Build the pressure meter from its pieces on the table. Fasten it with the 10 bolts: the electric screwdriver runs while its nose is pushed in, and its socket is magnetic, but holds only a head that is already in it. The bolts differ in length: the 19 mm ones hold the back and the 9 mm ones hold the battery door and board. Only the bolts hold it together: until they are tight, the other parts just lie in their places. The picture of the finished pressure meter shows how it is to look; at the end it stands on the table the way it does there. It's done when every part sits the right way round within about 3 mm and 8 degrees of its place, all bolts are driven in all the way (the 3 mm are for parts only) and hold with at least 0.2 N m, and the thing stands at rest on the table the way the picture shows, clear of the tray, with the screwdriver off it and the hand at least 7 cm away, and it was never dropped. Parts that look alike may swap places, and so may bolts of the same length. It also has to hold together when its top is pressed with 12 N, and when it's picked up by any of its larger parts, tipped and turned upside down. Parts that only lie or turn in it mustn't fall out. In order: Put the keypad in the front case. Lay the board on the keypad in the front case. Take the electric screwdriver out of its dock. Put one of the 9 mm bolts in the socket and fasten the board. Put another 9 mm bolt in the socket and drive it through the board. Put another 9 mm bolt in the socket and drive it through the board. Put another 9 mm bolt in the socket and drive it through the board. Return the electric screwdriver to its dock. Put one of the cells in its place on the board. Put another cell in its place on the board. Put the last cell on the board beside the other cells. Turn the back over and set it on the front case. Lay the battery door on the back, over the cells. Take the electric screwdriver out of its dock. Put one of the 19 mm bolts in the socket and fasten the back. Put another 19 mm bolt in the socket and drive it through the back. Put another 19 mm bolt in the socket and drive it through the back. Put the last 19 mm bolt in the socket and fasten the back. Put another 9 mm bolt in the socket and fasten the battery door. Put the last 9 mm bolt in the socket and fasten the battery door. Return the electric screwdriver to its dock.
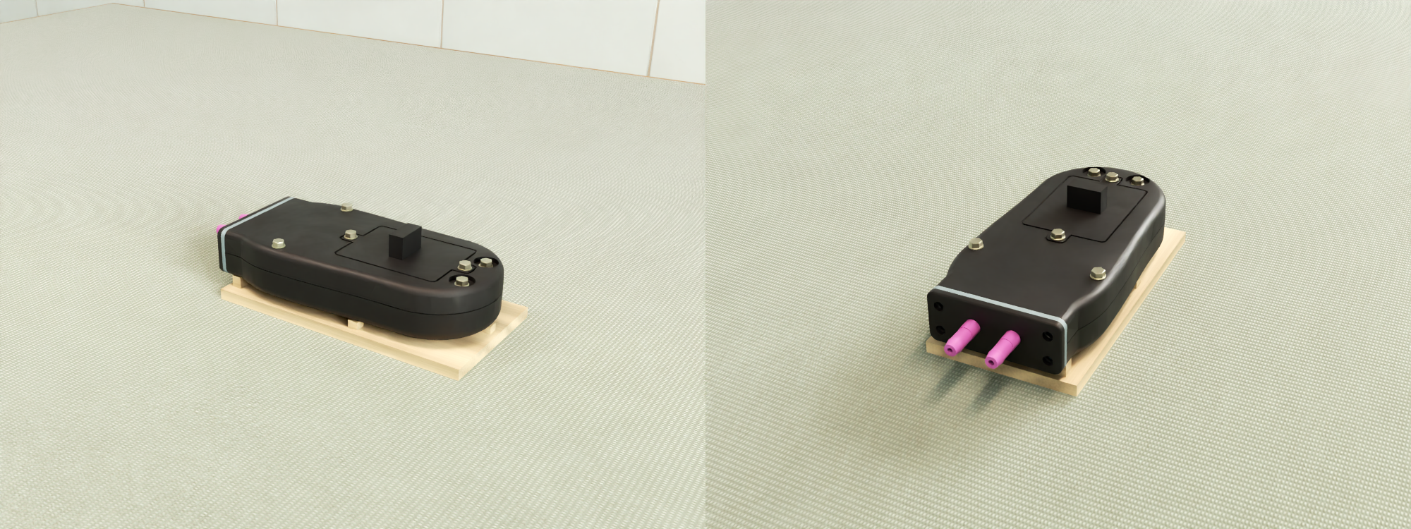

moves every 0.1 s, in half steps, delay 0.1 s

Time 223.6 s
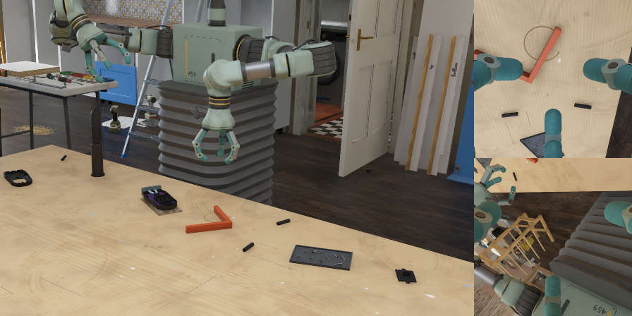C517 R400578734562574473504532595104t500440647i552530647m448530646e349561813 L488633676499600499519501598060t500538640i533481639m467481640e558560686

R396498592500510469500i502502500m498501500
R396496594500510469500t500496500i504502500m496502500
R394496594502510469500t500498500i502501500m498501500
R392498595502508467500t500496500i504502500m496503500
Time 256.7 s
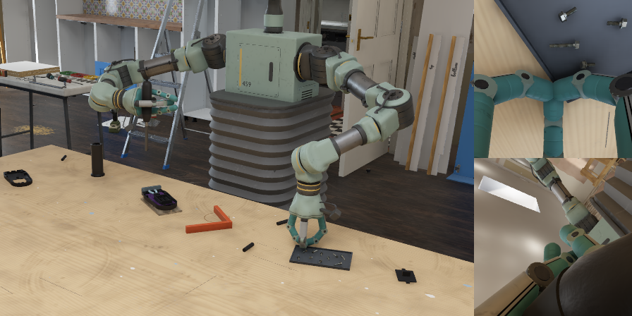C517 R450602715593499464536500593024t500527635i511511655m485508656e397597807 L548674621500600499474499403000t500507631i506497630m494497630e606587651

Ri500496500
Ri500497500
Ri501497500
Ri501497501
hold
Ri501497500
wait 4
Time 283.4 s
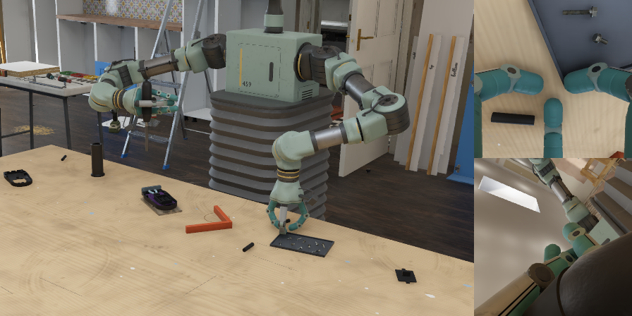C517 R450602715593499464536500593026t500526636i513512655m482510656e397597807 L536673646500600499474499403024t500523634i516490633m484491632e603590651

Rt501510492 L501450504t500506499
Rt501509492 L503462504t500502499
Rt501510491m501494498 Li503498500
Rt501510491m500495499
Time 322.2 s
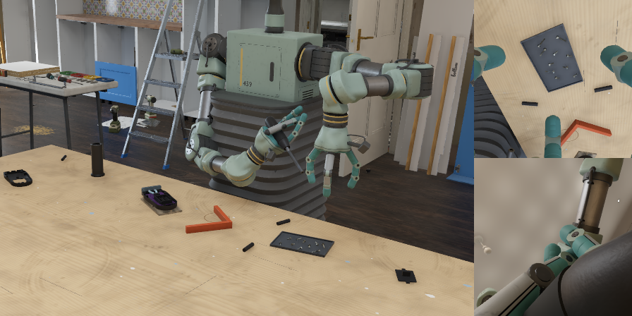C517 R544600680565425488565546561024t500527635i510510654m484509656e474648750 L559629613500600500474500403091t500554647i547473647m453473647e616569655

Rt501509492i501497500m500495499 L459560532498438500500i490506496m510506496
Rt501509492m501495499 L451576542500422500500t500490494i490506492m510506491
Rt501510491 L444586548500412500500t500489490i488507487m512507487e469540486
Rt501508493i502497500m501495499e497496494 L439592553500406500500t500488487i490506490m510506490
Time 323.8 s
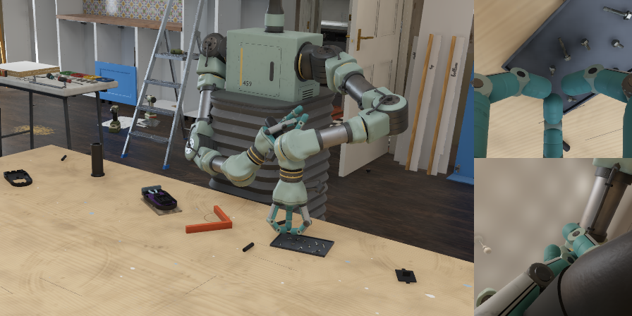C517 R544600680565425488565546561027t500527635i513512655m482509656e473647750 L537669631500600500580500440006t500516631i507496631m492496631e602591651

Rt501508493 Lt500499500
Rt501508493i500496499m502494498 Lm501500499
Rt501508493m503494498 Lt500499500
Rt501508493i500496499m503494498
Rt501508493i500496500m502494498
Rt501508493i499495500m501495499
Rt501508493
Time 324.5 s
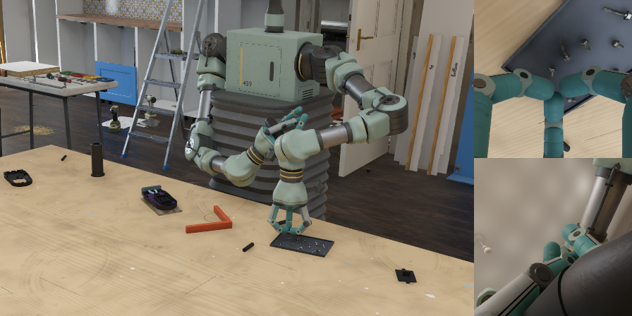C517 R544600680565425488565546561023t500527635i512513655m487506654e473647750 L537669631500600500580500440004t500515631i507496630m493497630e602591651

Rt501508493i500496500m499497500
Rt501508493
Rt501508493i501496500
Rt501508493i501496500m499497500
Rt501508493
Rt501508493i501496500
Rt501508493m501496500 L499500504t500499499i497501498m503501498
Rt501508493 L496510503498504500500t500497498i495502497m504502497
Rt501508493m500496500 L493520504498508500500
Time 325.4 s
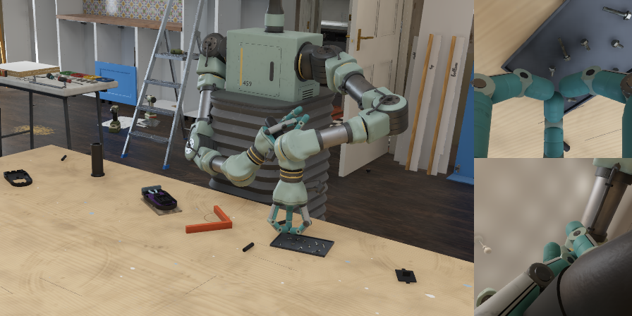C517 R544600680565425488565546561028t500527635i516515657m485508655e473647750 L537669631500600500580500440003t500514630i507497630m493497630e602591651

Rt501508493m500496499 L493526504498510500500i496502497m504501498
Rt501508493i498494499m499497500 L494526503498508500500t500499500
Rt501508493m500496499 L496524503t500500503i504496503m496496503
Rt501508493m501495499 L498518502i504496503
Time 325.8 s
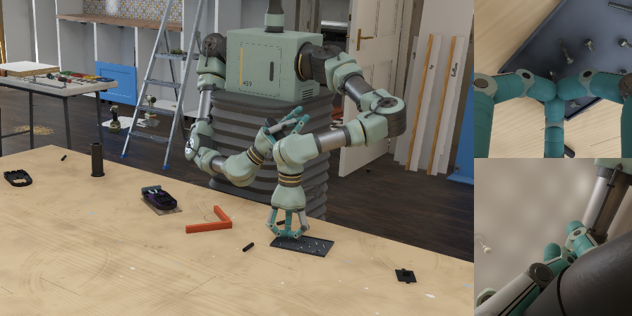C517 R544600680565425488565546561028t500527635i515513656m483509656e473647750 L536674631500600499577500436001t500512630i507497630m493497630e600593651

Rt501508493i498494498m503494498 L498510502500502500500
Rt501508493i498494498 Lt500500501
Rt501508493i497494498 Lm499499501
Rt501508493i497495498 Lt500500501i502499501
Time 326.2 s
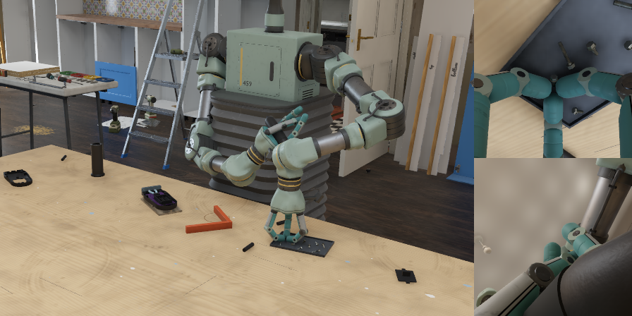C517 R544600680565425488565546560023t500527635i511511654m486507655e473647750 L536675631500600499576500436006t500512632i509495632m490495632e600594651

Rt501508493i497495498m501496500 Li501499501
Rt501508493 Lt500499500i499501500m501501500
Rt501508493m500496500 Lt500497499i496502498m504502498
Rt501508493m500496499 Lt500495497i493504495m507504495
Rt501508493i501498501m499496500 Li493504496m507504496
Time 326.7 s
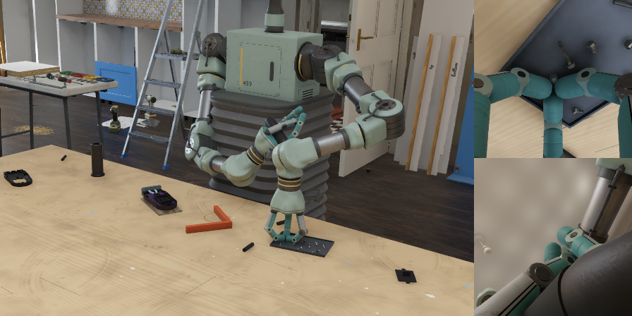C517 R544600680565425488565546561021t500527635i508509652m485509656e473647750 L536675631499600499576500435002t500509631i507496631m492496631e600594651

Rt501508493m499495499 Lt500498499i496502498m504502498
Rt501508493i501498501m500495499 Lt500499500i497501499m502501499
Rt501508493i501498500
Rt501508493i502498501 Lm503501499
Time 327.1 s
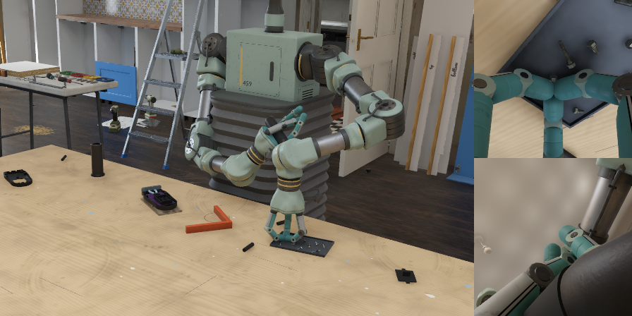C517 R544600680565425488565546560023t500527635i510511654m485508655e473647750 L536675631499600499576500435001t500509631i507496631m493496631e600594651

Rt501508493i503498501m500495499
Rt501508493i503498501
Rt501508493i502498500
Rt501508493m501495499
Rt501508493
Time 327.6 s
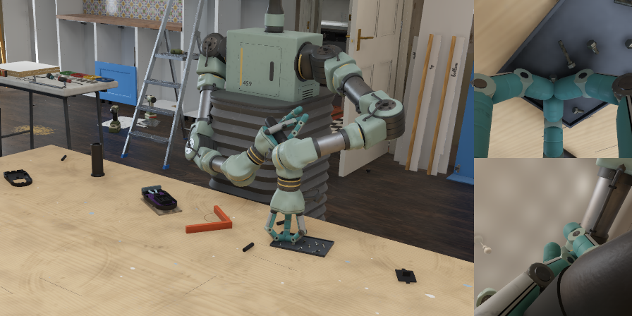C517 R544600680565425488565546561025t500527635i514513656m486507655e473647750 L536675631499600499576500435001t500509631i507496631m493496631e600594651

Rt501508493 Lm503501498
Rt501508493i500496500
Rt501508493m500496500
Rt501508493i499496500
Rt501508493m499496500
Rt501508493m498497500
Rt501508493i501497500
Rt501508493
Rt501508493
Rt501508493i499496499
Rt501508493i499495499
Rt501508493i498495499m500496500
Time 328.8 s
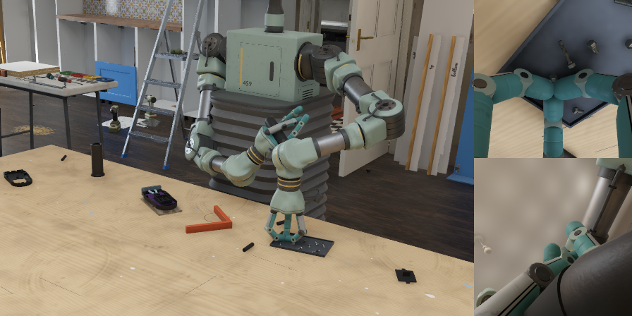C517 R544600680565425488565546561027t500527635i514513656m484508656e473647750 L536675631499600499576500435001t500509631i507496631m493496631e600594651

Rt501508493i497494498
Rt501508493i497494498m501495499
Rt501508493m503494499
Rt501508493i499496500 Li497502499
Rt501508493
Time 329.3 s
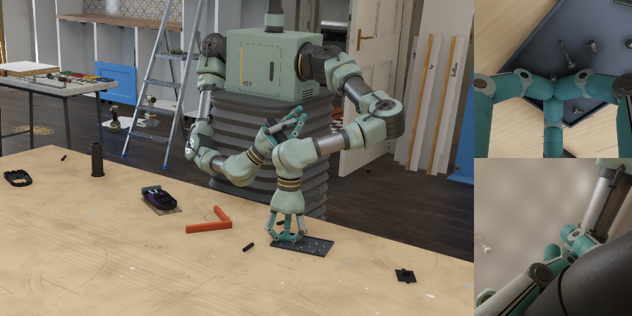C517 R544600680565425488565546561026t500527635i511511654m482509656e473647750 L536675631499600499576500435001t500509631i507496631m493496631e600594651

Rt501508493i500496500m504494498
Rt501508493m505493498 Lm504501498
Rt501509493i500496500
Rt501508493m500496499
Rt501510492i501497500 Lt500498500
Rt501510491
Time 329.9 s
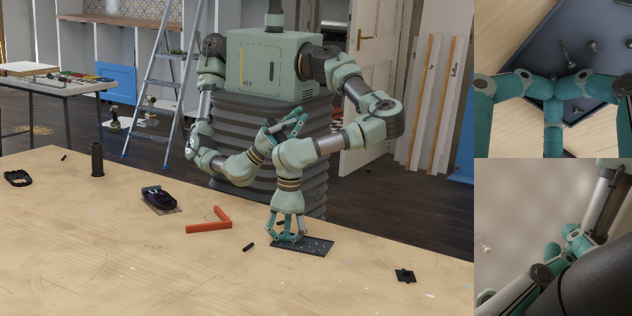C517 R544600680565425488565546561023t500525636i512512655m486508655e473647750 L536675631499600499576500435001t500509631i507497631m493496631e600594651

Rt501510491
Rt501510491 Lt500498499m503502498
Rt501509492
Rt501509492
Rt501509492m499496500
Rt501509492
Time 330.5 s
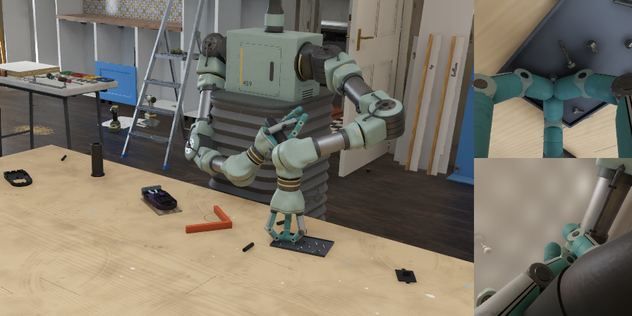C517 R544600680565425488565546561026t500527634i512512655m484508656e473647750 L536675631499600499576500435000t500509631i507496631m493496631e600594651

Rt501508493m499496500
Rt501508493i501496500
Rt501508493 L501490504
Rt501508493m500495499 L501474506
Rt501508493 L499456506500504502500
Rt501508493 L495444507501514504500i496502498
Rt501508493 L488448511503530506500m503502498
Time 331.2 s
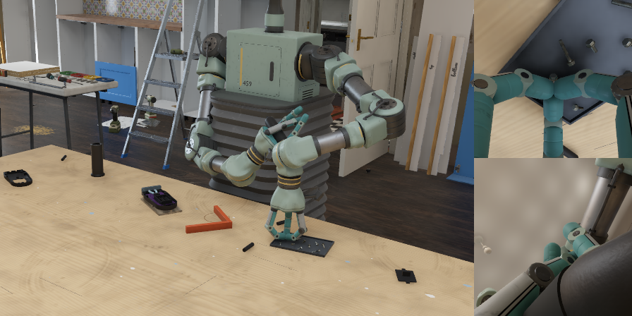C517 R544600680565425488565546561026t500527634i513513656m485508655e473647750 L536670631499600500575501434000t500509632i507496632m493497631e601592651

Rt501508493i499496499 L480460512504550509500
Rt501508493 L474474513507568513500t500497499
Rt501508493 L470482514507582515500
Rt501508493 L466484515507590517500
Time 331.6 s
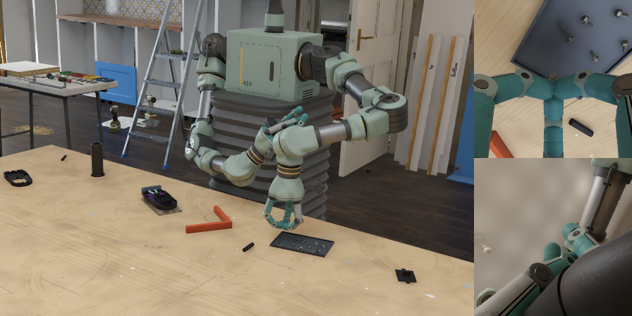C517 R544600680565425488565546561025t500527634i512512655m485508655e473647750 L532666633494600504552506415000t500508632i506496632m493497631e601589650

Rt501508493i500496500 L463484518506592519500m504502498
Rt501508493 L463484519504594522500t500497498
Rt501508493 L463486519503594524500i496503497
Rt501508493i500497500m499496500 L463484519501594526500
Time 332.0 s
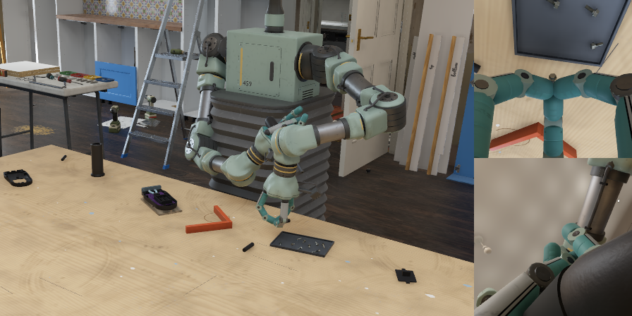C517 R544600680565425488565546561025t500527634i512512655m485508655e473647750 L527664635488599510511512401000t500508632i506496632m494497632e599588649

Rt501508493 L463484519500594529500
Rt501508493m499496500 L463484519498592529500
Rt501508493 L461484518496592531500
Rt501508493 L461486518494590532500
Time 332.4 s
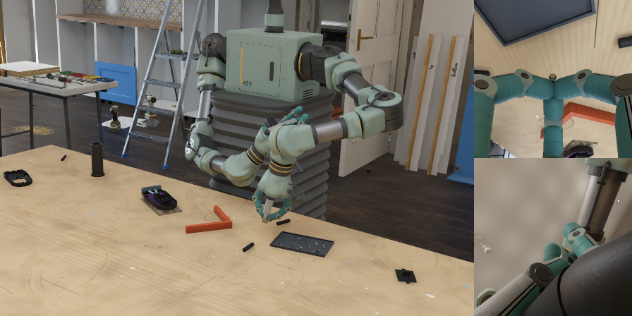C517 R544600680565425488565546561027t500527634i513513656m484509656e473647750 L522662638481597518462509408000t500508632i506496632m494497632e597588649

Rt501508493 L461486518492590534500
Rt501508493m501495499 L463486518491590536500e480500494
Rt501508493 L463486519489590539500
R491494504503498504500t501508493 L465486517487588539500
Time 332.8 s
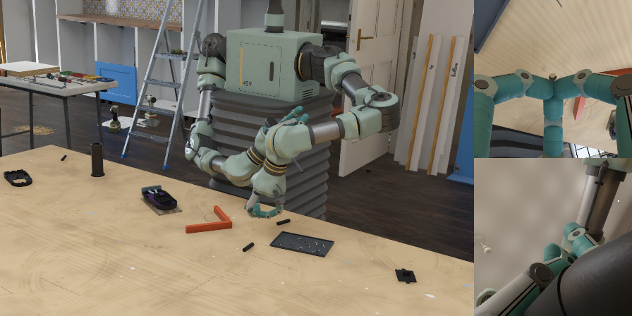C517 R544600680565425488565546561026t500527634i513513656m484508656e473648750 L515660640474593525423496436000t500508632i506496632m494497632e595588648

R474492503508494509500t501508493i499495499m500495499 L463486518486586542500
R451490501513490516500t501508493 L463486518484586542500
R431488499519484523500t501508493 L461486520482584544500
R420488497521482526500t501508493 L461486520483584546500
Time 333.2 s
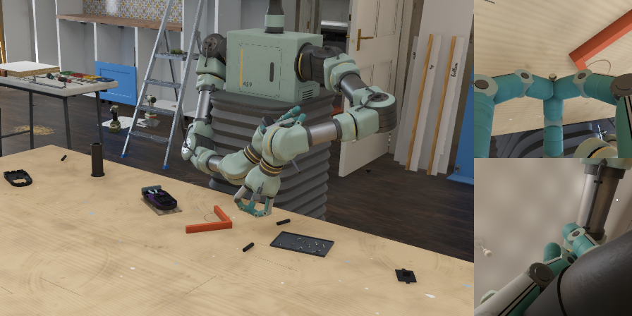C517 R540600680568428487561546564024t500527634i512512655m485507655e465647750 L510659643468589532406474477000t500508632i506496632m494497632e592589648

R414488497524480528500t501508493m500496500 L461486520481584547500
R414488497524480530500t502508493 L463488519479582549500
R411488495524478530500t502508493m500496500 L463488518477580549500
R410486497524478530500t502508493i501497500 L463488518476578552500
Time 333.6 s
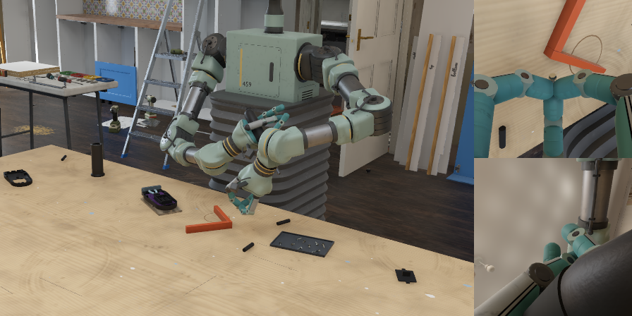C517 R526599679581442487545545577025t500527634i512512655m484508656e446638749 L503657646461583539418450527000t500508632i506496632m494497632e590592647

R412486497524478530500t502508493m500496500e392410489 L463488519474576554500
R412486497524480530500t502508493m501495499 L463488519474576554500
R414488497524480530500t502508493 L463486519472576556500
R412488497524480530500t502508493m506492497 L463486519470574557500
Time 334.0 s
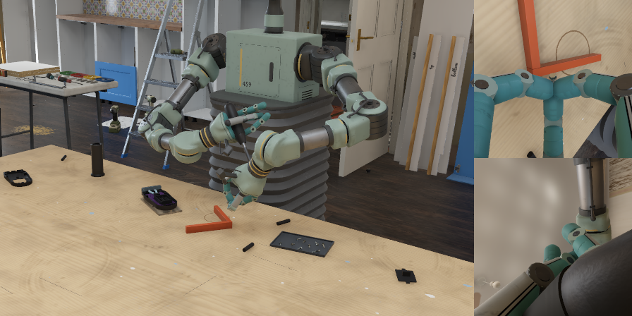C517 R514599678589455489531540586027t500527635i512512655m483509656e431625748 L498655648456578544447438558000t500508632i506496632m494497632e587594648

R412488497524480530500t502508493m501494498 L461488520469572559500
R412488499524478530500t502508493m506492497 L461488522467570561500
R412488499524478530500t502508493m499496499 L461488520467568561500
R412488499524478528500t502509493m498496499 L460488524467566561500
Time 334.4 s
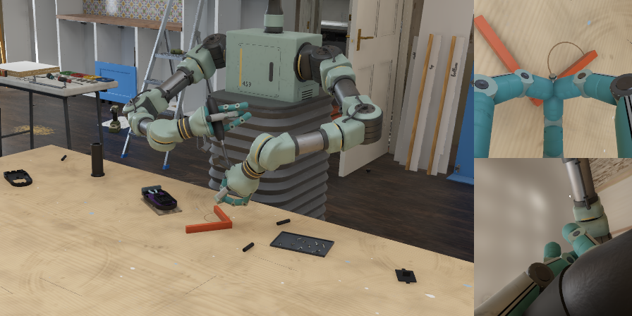C517 R501598677595470494516532593024t500527635i513512655m487507655e421612747 L492654651451572550493440580000t500508632i506496632m494497632e584598648

R414488497524480528500t502509493m497497499 L453484530467562561500
R426496496521482526500t502510491m497496498 L445484541473550550500
R446508496516486521500t501510491 L437484553482534534500
R469520496511490514500t501510491m501494497 L440484559
